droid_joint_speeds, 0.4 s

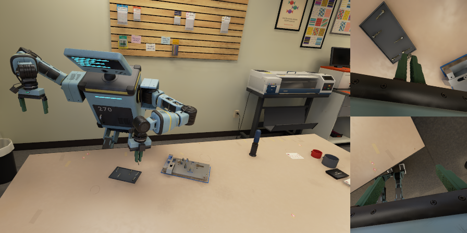R joints 9 128 36 117 125 -82 43, 415 -311 291, 0 0 -100, 0 -100 0, 110. L joints 109 56 -80 110 -93 90 86, 485 266 94, -1 -8 -100, -54 84 -6, 8. Torso joints 358. Base. Camera 1389 478 731, -92 -3 -38, -7 100 7

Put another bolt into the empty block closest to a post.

[0.00, 0.00, 0.00, 0.00, 0.00, 0.00, 0.00, 0.00, -0.16, 0.31, 0.17, -0.49, 0.73, 0.05, -0.01, 0.94, 0.000, 0.000, 0.000, 0.000]
